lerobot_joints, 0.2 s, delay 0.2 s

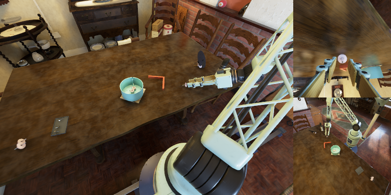R joints 67 47 123 63 61 -157, 480 -378 46, 60 60 -53, -60 77 20, 40. Torso joints 7. Base. Camera 48 180 670, 56 -25 -79, -41 -91 0
{"j1.pos": 67.1, "j2.pos": 47.4, "j3.pos": 123.3, "j4.pos": 62.8, "j5.pos": 61.4, "j6.pos": -156.6, "grip.pos": 23, "t1.pos": 7.3, "forward.pos": 0.0, "left.pos": 0.0, "turn_left.pos": 0.0}

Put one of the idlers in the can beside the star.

{"j1.pos": 66.7, "j2.pos": 47.5, "j3.pos": 123.5, "j4.pos": 63.4, "j5.pos": 61.2, "j6.pos": -156.9, "grip.pos": 23, "t1.pos": 7.3, "forward.pos": 0.0, "left.pos": 0.0, "turn_left.pos": 0.0}
